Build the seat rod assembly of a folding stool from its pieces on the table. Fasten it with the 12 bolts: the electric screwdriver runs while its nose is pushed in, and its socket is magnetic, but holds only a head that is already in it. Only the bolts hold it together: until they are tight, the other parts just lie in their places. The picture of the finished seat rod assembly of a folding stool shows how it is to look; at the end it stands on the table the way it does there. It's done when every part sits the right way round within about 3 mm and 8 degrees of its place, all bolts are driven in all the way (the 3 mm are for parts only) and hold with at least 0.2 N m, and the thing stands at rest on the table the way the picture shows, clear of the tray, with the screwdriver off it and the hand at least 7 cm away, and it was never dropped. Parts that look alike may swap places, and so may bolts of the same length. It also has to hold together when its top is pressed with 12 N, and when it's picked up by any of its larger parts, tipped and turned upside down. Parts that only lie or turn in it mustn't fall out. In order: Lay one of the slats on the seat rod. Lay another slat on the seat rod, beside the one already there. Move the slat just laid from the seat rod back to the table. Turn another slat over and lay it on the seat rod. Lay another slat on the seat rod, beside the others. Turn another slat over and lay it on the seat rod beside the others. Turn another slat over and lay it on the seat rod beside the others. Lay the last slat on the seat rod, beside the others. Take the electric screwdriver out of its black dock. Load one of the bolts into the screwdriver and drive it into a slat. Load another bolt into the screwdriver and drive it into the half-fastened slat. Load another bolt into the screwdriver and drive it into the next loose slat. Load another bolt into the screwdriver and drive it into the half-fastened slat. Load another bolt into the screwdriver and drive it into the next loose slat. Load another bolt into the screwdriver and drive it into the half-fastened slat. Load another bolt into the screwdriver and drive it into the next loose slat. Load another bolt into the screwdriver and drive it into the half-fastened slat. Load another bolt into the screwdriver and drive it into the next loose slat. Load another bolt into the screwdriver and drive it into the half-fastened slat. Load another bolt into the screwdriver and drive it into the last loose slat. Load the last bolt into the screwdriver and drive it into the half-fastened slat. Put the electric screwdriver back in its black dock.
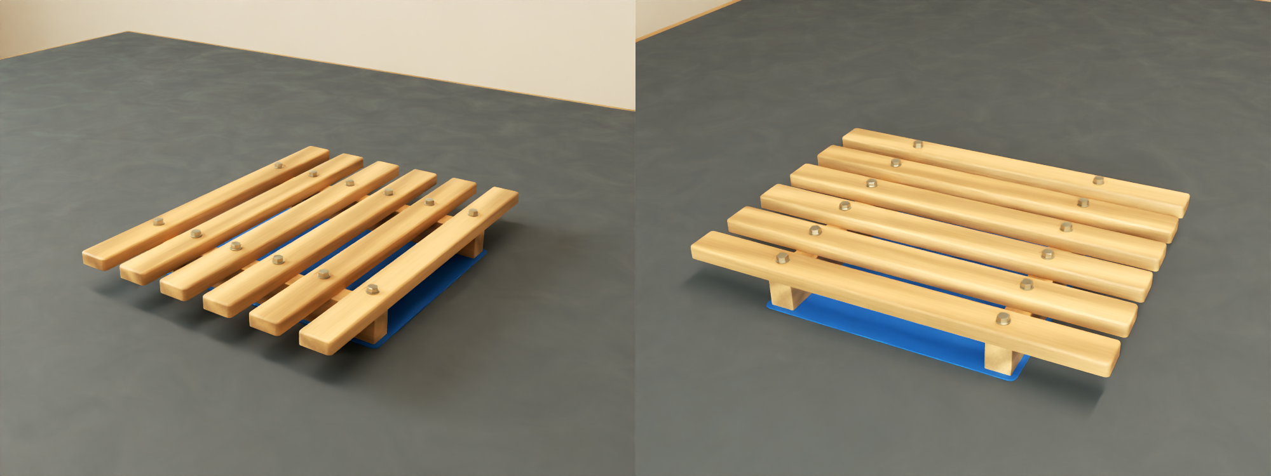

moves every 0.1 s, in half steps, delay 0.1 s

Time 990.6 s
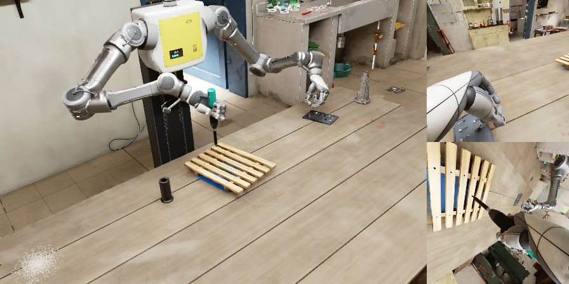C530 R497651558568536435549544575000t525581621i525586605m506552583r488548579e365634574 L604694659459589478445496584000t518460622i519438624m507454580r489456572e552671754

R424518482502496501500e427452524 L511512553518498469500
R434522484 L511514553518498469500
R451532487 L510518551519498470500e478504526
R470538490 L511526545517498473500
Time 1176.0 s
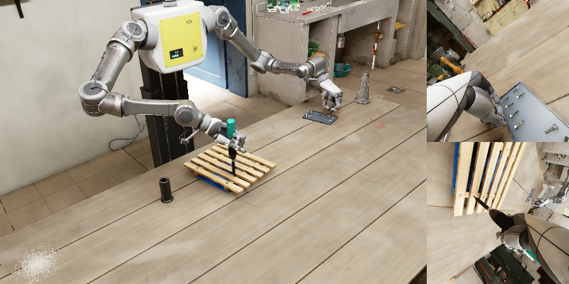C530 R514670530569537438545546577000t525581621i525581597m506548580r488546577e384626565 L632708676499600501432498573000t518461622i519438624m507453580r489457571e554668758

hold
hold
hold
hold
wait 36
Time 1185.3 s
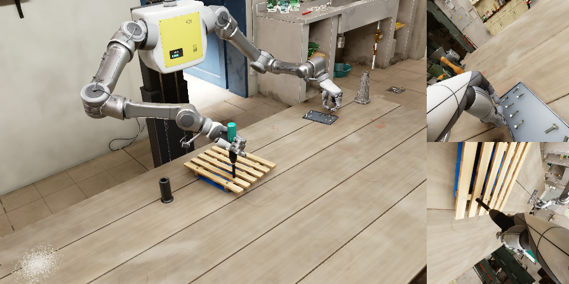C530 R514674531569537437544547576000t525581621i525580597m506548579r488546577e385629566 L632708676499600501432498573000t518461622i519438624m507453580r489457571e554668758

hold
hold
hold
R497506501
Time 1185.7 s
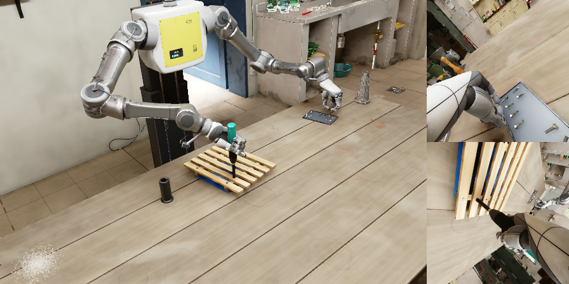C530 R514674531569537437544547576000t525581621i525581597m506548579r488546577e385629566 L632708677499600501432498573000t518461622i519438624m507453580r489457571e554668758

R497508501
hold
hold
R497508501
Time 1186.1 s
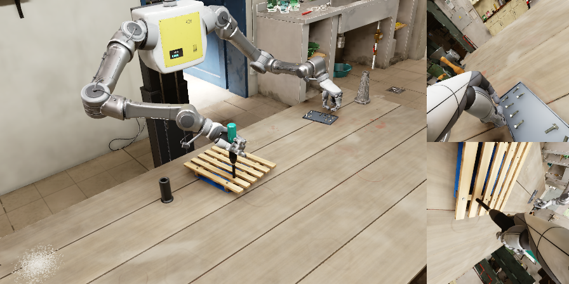C530 R514674531569537437544547576000t525581621i525581597m506548579r488546577e385629566 L632708676499600501432498573000t518461622i519438624m507453580r489457571e554668758

L497500501
L493506496
L490512489
L488516485
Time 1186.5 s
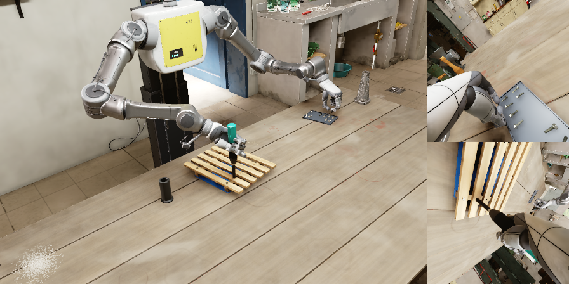C530 R514675531569537437544547576000t525581621i525580597m506548579r488546577e385629566 L632708676499600501432498573000t518461622i519438624m507453580r489457571e554669758

L488518485
L491516492
L495514497
L497512501
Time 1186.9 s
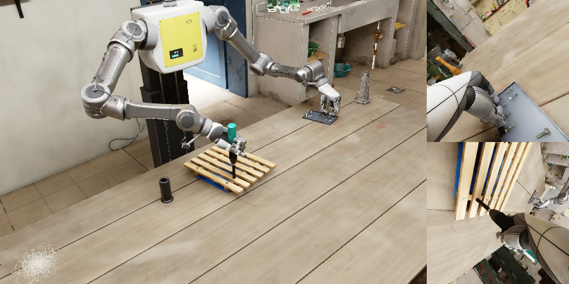C530 R514675531569537437544547576000t525581621i525580597m506548579r488546577e385629566 L630712673499600501432498573000t518461622i519438624m507453580r489457571e552671755

L499508502
L500506500
L500506500
L499504502
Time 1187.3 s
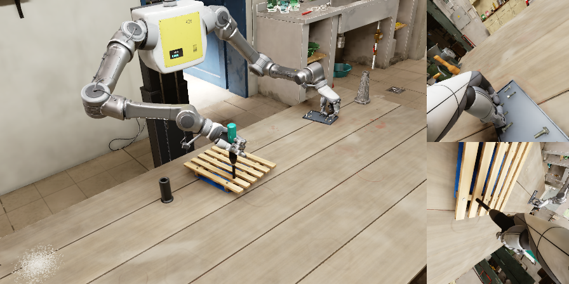C530 R514675531569537438544547576000t525581621i525580597m506548579r488546577e385629566 L630715673499600501432498573000t518461622i519438624m507453580r489457571e551671755

L497504501
L497504501500502500500
hold
Li500500501
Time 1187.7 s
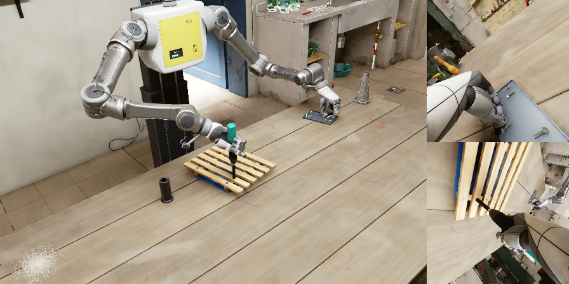C530 R514675531569537437544547576000t525581621i525580597m506548579r488546577e385629566 L630715673499600501432499573000t518461622i519438623m507453580r489457571e551671755

Lt500498500i500501501
Lt500498499i500501499
Lt501494498i501505498m500500498r500500498
R496500502 Lt501492497i502508496m500500496r500500497
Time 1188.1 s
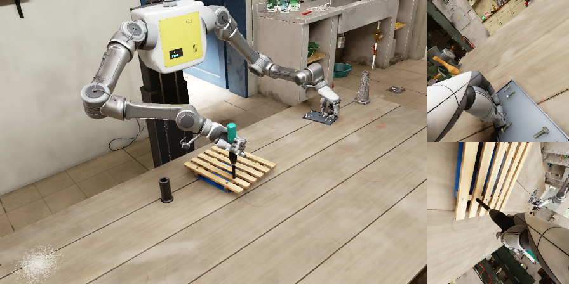C530 R514675531569537437544547576000t525581621i525580597m506548579r488546577e385629566 L630715673499600501433499574000t518459622i519439624m507453580r489457571e551671755

R496494502498498499500 Lt501491497i502508496r500500497
R496494502498496499500 Lt500495499i500504499m500500497r500500497
R498494503498494499500 Lt500498500i500501500m500500497r500500497
R498492503 L499498502m500500497r500500497
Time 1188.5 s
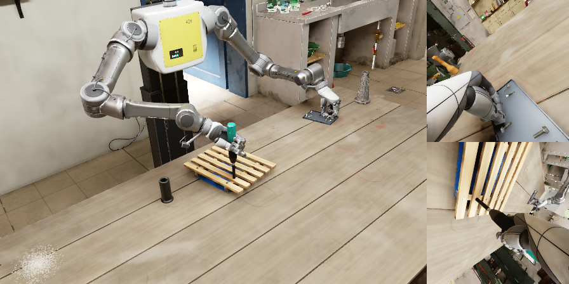C530 R514674531570537438543547577000t525581621i525580597m506548579r488546577e385628565 L630716673499600501433498574000t519456621i520442622m507453576r489457568e551671755

R499492502 Lt500498499i500501500r500499498
R500490504 L499496502t500497499i500502500
R498488506 L499490502t500497499
R497490505 L499482502t500496499i500503499
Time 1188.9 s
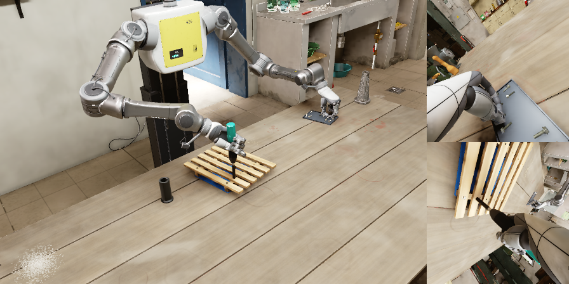C530 R514673531571536439542548577000t525581621i525580597m506548580r488546577e384627565 L630716673499600501433498574000t519456621i520442622m507453573r489456565e551671755

R496494502 L499474502t500495498i500504498m500499499r500499499
R497494501 L497468501t501494498i501505498
R499492502 L498468499t500493497i501506497m500499498r500499498
R499492502 L500478500t500492497i501507497m500500498
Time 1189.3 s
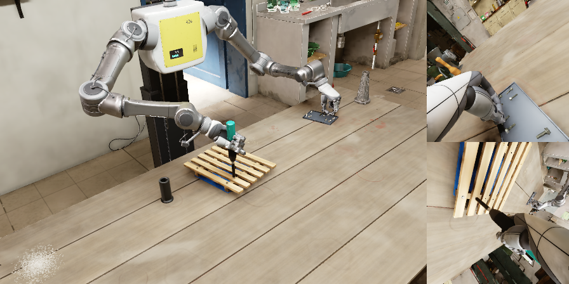C530 R514672532571536439542548577000t525581621i525580597m506548580r488546577e384626565 L630711673499600501433498574000t519456622i520443623m507452572r489455564e552670756

Lt501491496m500500497r500499498
Lt501491496i502508496r500499498
Lt501490496m500499498
Lt501490496
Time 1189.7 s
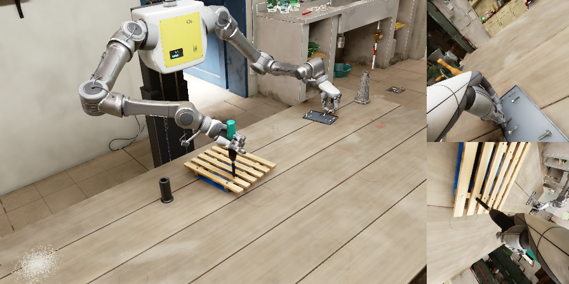C530 R514671532571536439542548577000t525581621i525580597m506548580r488546577e384626565 L630708673499600501433498574000t519456622i520443623m507452569r489454562e553669756

L496498502t501490496r500500499
Lt501491496
Lt501491496
Lt501491496
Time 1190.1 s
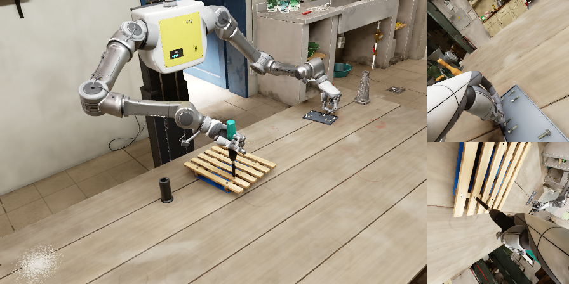C530 R514671531571536439542548577000t525581621i525580597m506548580r488546577e384626565 L630708673499600501433498574000t519455622i521443623m507451568r489453561e553669756

hold
Lm500500499
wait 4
Li500507496
hold
hold
hold
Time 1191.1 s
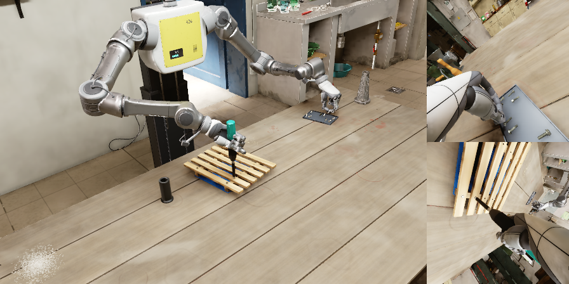C530 R514671532571536439542548577000t525581621i525580597m506548580r488546577e384626565 L630708673499600501433498574000t519455622i520443623m507451567r489454560e553669756

hold
Li501507497
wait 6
Lt501490495
hold
hold
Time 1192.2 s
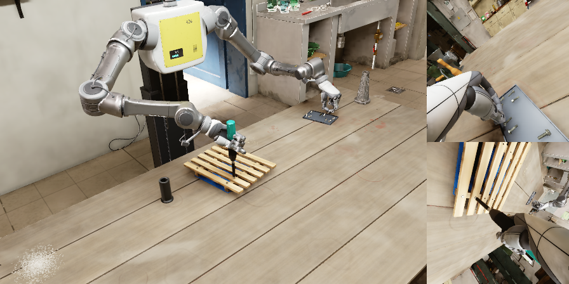C530 R514671532571536439542548577000t525581621i525580597m506548580r488546577e384626565 L630708673499600501433498574000t519455622i520443623m507451567r489454560e553669756

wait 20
Lt501490495
Lt501490495
Lt501490495
Lt501490495
Lt501490495
Lt501490495
Lt501490495
Lt501490495
Lt501490495
Lt501490495i501506497
Lt501490495
Lt501490495
Lt501490495
Lt501490495
Lt501490495
Lt501490495
hold
hold
hold
Lt501490494
Lt501490494
Lt501490494
Lt501489495
Lt501489495
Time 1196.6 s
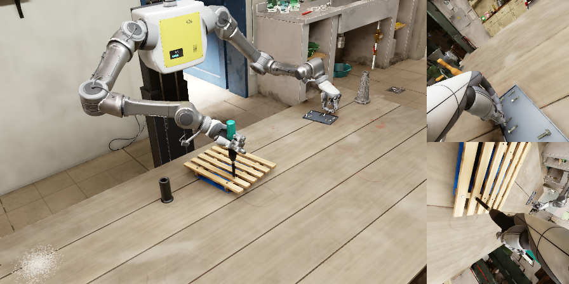C530 R514671532571536439542548577000t525581621i525580597m506548580r488546577e384626565 L630708673499600501433498574000t519456622i520443623m507451567r489454560e553669756

Lt501489495
Lt501490495
Lt501490495
Lt501490495
Lt501490495
Lt501490495
Lt501490495
Lt501489495
Lt501489495
Lt501489495
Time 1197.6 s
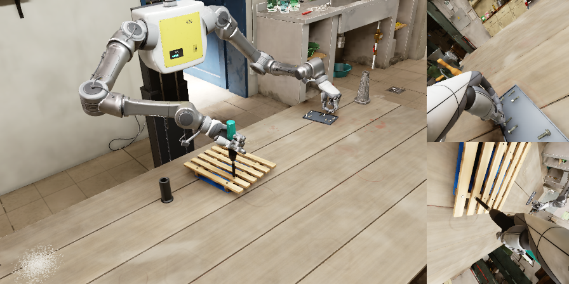C530 R514671532571536439542548577000t525581621i525580597m506548580r488546577e384626565 L630708673499600501433498574000t519455622i520443623m507451567r489454560e553669756

Lt501490495
L499496502t501490494
R498490503 L500482500t501490494
R498482503 L498464499499500497500t501490495
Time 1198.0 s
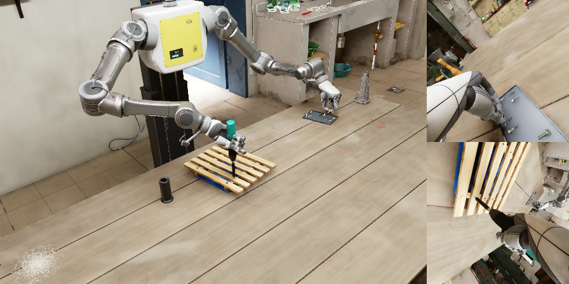C530 R514671532571536439542548577000t525581621i525580597m506548580r488546577e384626565 L630708673499600501433498574000t519455622i520443623m507451567r489454560e553669756

R501470503 L486444484499508490500t501489495i501506498
R504462505 L473432468499518483500t501489495
R516458515502498501500e516492494 L463432457498522477500t501489495
R530460524502496501500 L460438455499524476500t501490494
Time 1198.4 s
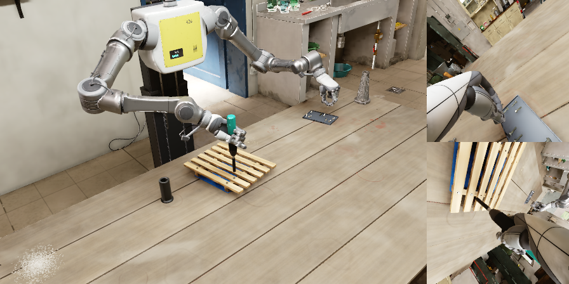C530 R514666532571536439542548577000t525581621i525580597m506548580r488546577e384623564 L627697669506600501438503578000t519455622i520443623m507451567r489454560e555668757

R540464530502496501500 L463442455499526476500t501490494i501506497
R543468533502496501500 L463442455497526475500t501490494
R544468535500496500500 L461450453497526475500t501489494
R543466533500496500500 L460458451497526475500t501489495
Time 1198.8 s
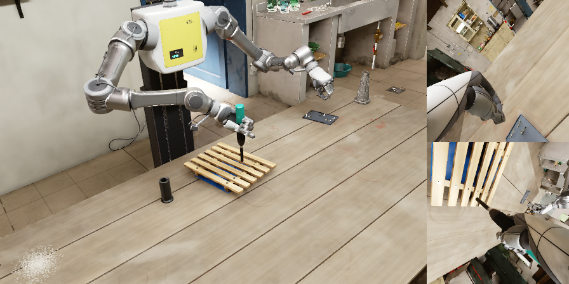C530 R523659538573536442539548579000t525581621i525580597m506548580r488546577e390623563 L620684658525597497455514588000t519455622i520443623m507451567r489454560e556667757

R543466533502494501500 L461466449497526475500t501489495
R542468531502494501500 L460472451497526475500t501489495
R542468534 L461480453498526473500t501490494
R542470534500496500500 L463484455496526473500t501490494
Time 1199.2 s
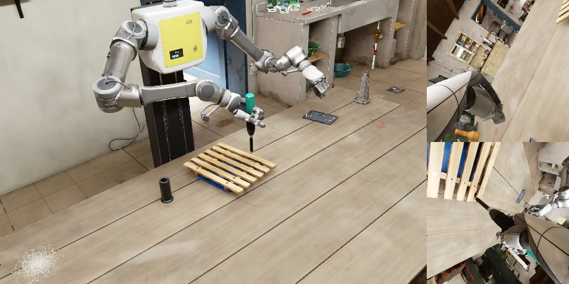C530 R534652545575536444536548580000t525581621i525580597m506548580r488546577e399622561 L612675645544589488479523595000t519455622i520443623m507451567r489454560e558667754

R543470533500494500500 L462490452496528473500t501490494
R546468532502494501500 L461496453497528475500t501489495
R546468532502494501500 L463500455497526475500t501489495
R544466535 L462500456497526475500t501489495
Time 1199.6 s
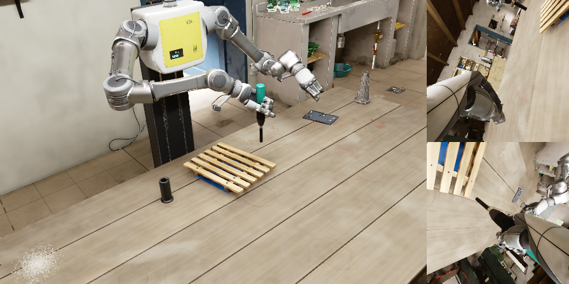C530 R544646552577536447533548581000t525581621i525580597m506548580r488546577e409620561 L604673634558578477504526596000t519455622i520443623m507451567r489454560e557668752

R542466534502496501500 L463500455498526473500t501490495
R540468533502494501500 L464498456497526475500t501490494
R542468534500494500500 L465498454497526475500t501490494
R543466533500496500500 L464498456497526475500t501490494
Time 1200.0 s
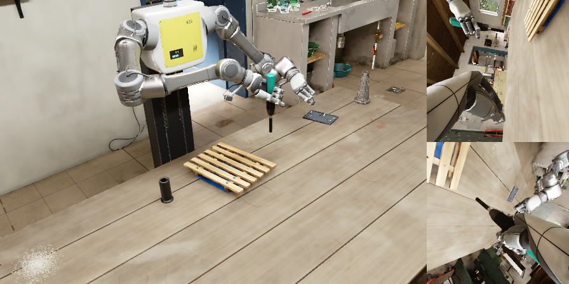C530 R554639559579536450530548582000t525581621i525580597m506548580r488546577e419617561 L597672623567565464527524593000t519455622i520443623m507451567r489454560e557669749

R543468530502496501500 L463500455497526475500t501490495
R544468531503494499500 L461498453497528475500t501490495
R545470534502494501500 L461498453497528475500t501489495
R544472535500496500500 L463498455497526475500t501489495
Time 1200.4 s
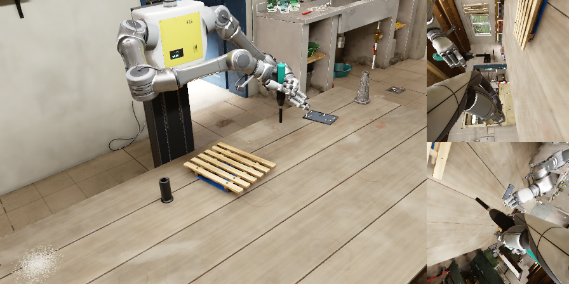C530 R565633566581536453527548584000t525581621i525580597m506548580r488546577e430614563 L588671611570551450549517585000t519455622i520443623m507451567r489454560e559669744

R544476538500496500500 L464498456497526475500t501490495
R543480540 L466494457498526473500t501490495
R542486541502498501500 L468494458497526475500t501490495
R540492542 L471496460498524477500t501490495
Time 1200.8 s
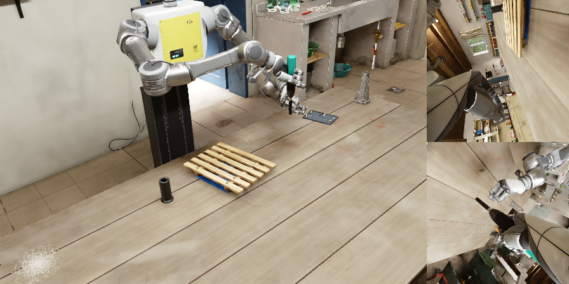C530 R576629574582536455525548584000t525581621i525580597m506548580r488546577e441611566 L580670600568536436567507574000t519455622i520443623m507451567r489454560e562666739

R535496542 L477498469499518483500t501490495
R532498539 L484498480500512488500t501490495
R528500534 L491496492500508493500t501490495
R521502530 L495496497t501490495
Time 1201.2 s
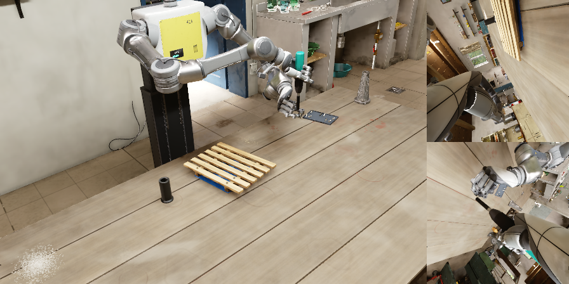C530 R583629581582536455525548584000t525581621i525580597m506548580r488546577e450611570 L576670594564528429575499566000t519455622i520443623m507451567r489454560e566663734

R510506518 Lt501490495
R500508507 Lt501490495
R496506500 Lt501490495
Lt501490495
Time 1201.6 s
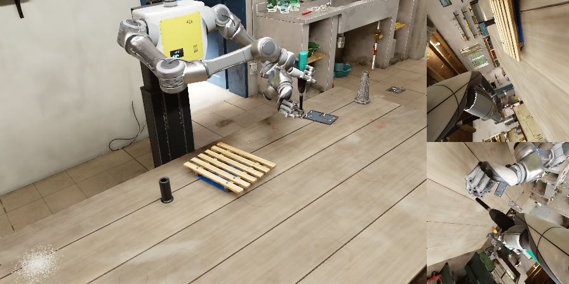C530 R587631585582536455525548584000t525581621i525580597m506548580r488546577e454612573 L576670594563528427576498565000t519455622i520443623m507451567r489454560e567663734

Lt501490495i501506498
Lt501490495
Lt501490494
Lt501489494
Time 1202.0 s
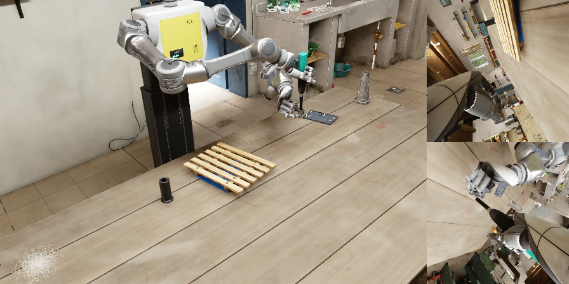C530 R587632585582536455525548584000t525581621i525580597m506548580r488546577e454612573 L576670594563528427576498565000t519455622i520443623m507451567r489454560e567663734

Lt501489494
Lt501489494
Lt501489494
Lt500489494
Lt500489494
Lt500489494
Lt500489494
Lt500489494
Lt500489494
Lt500489494
Lt500489494
Lt500489494
Lt500489494
Lt500489494
Lt500489494
Lt500489494
Lt500489494
Lt500489494
Lt500489494
Lt500489494
Lt500489494
Lt500489494
Lt500489494
Lt500489494
Lt500489494
Lt500489494
Lt500489494
Lt500489494
Lt500489494
Lt500489494
Lt500489494
Lt500489494
Lt500489494
Lt500489494
Lt500489494
Lt500489494
Lt500490494
Lt500490494
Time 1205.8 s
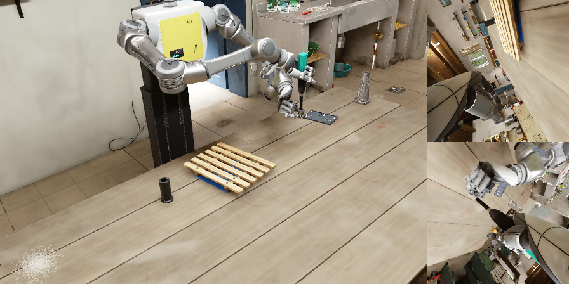C530 R587632585582536455525548584000t525581621i525580597m506548580r488546577e454612573 L576670594563528427576498565000t519455622i520443623m507451567r489454560e567663734

Lt500489494
Lt500489494
Lt500489494
Lt500489494
Lt500489494
Lt500489494
Lt500489494
Lt500489494
Lt500489494
Lt500489494
Lt500489494
Lt500489494
Lt500489494
Lt500489494
Lt500489494
Lt500489494
Lt500489494
Lt500489494
Lt500489494
Lt500489494
Lt500489494
Lt500489494
Lt500489494
Lt500489494
Lt500489494
Lt500489494
Lt500489494
Lt500489494
Lt500489494
Lt500489494
Lt500489494
Lt500489494i501506497
Lt500489494
Lt500489494
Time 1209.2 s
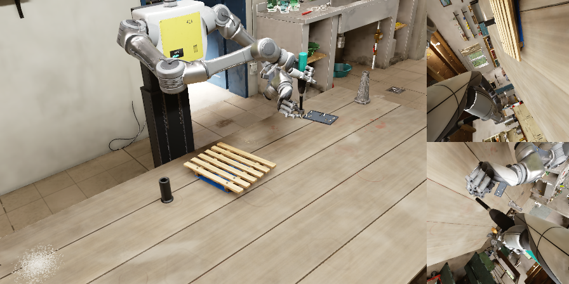C530 R587632585582536455525548584000t525581621i525580597m506548580r488546577e454612573 L576670594563528427576498565000t519455622i520443623m507451567r489454560e567663734

Lt500489494
Lt500489494
Lt500489494
Lt500489494
R496498502502494501500 Lt500489494
R497502505502484501500 Lt500489494
R498506506500476500500 Lt500489494
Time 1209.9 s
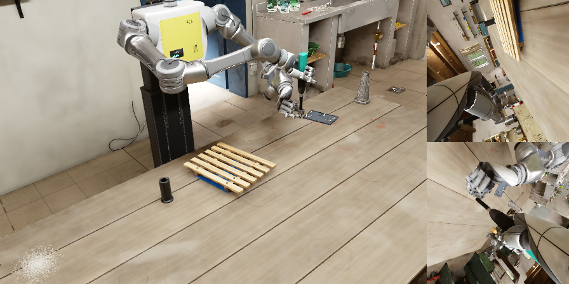C530 R587632585583536457523548585000t525581621i525580597m506548580r488546577e454612573 L576670594563528427576498565000t519455622i520443623m507451567r489454560e567663734

R501508506500472500500 Lt500489494
R503506507501472503500 L497496501t500489494
R502506508501472503500 Lt500489494
R499504509502476501500 Lt500489494
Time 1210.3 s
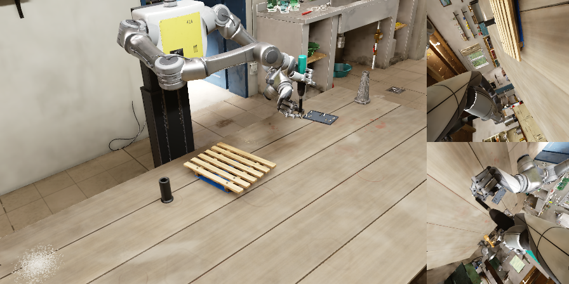C530 R588634587590536473507548587000t525581621i525580597m506548580r488546577e454608572 L576670594563528427576498565000t519455622i520443623m507451567r489454560e567663734

R497502505502486501500 Lt500489494
R497500501 Lt500489494
R499502502 Lt500489494
R500500504 Lt500489494
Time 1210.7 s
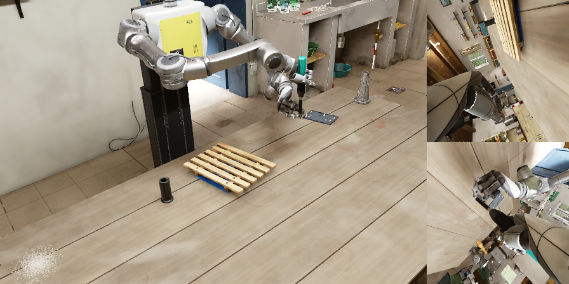C530 R589635588592535484497548588000t525581621i525580597m506548580r488546577e456609573 L576670594563528427576498565000t519455622i520443623m507451567r489454560e567663734

R501500506 Lt500489494
R498498506 Lt500489494
R496498507 Lt500489494
R494496506 Lt499489494
